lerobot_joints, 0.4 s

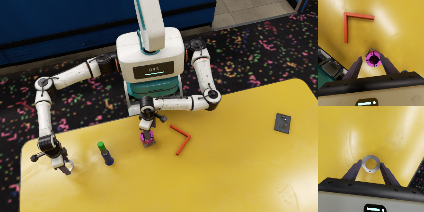R joints 100 73 -103 81 -87 87 -94, 459 -515 63, 1 0 -100, -98 -20 -1, 71. L joints 87 2 -80 95 88 -100 -27, 368 -65 101, 1 0 -100, 87 -49 1, 69. Torso joints 254. Base. Camera 1045 -69 1379, -54 5 -84, 16 99 -5
{"right_j1.pos": 100.2, "right_j2.pos": 73.4, "right_j3.pos": -102.5, "right_j4.pos": 81.2, "right_j5.pos": -87.0, "right_j6.pos": 87.3, "right_j7.pos": -94.0, "right_grip.pos": 56, "left_j1.pos": 87.3, "left_j2.pos": 2.1, "left_j3.pos": -79.8, "left_j4.pos": 95.1, "left_j5.pos": 87.9, "left_j6.pos": -99.9, "left_j7.pos": -26.6, "left_grip.pos": 54, "t1.pos": 253.7, "forward.pos": 0.0, "left.pos": 0.0, "turn_left.pos": 0.0}

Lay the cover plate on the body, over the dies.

{"right_j1.pos": 101.8, "right_j2.pos": 82.1, "right_j3.pos": -98.4, "right_j4.pos": 104.2, "right_j5.pos": -87.7, "right_j6.pos": 92.7, "right_j7.pos": -88.4, "right_grip.pos": 51, "left_j1.pos": 88.9, "left_j2.pos": 17.6, "left_j3.pos": -81.1, "left_j4.pos": 108.6, "left_j5.pos": 91.5, "left_j6.pos": -98.3, "left_j7.pos": -13.1, "left_grip.pos": 17, "t1.pos": 255.9, "forward.pos": 0.0, "left.pos": 0.2, "turn_left.pos": 0.0}
